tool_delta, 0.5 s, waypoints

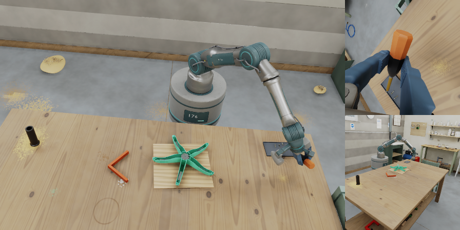R 699 1204 936, 47 88 4, -80 45 -39, 31. Base. Camera 1283, 4 70 71, 100 -6 0

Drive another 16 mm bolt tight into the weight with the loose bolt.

R493536496488504528491 B500500500
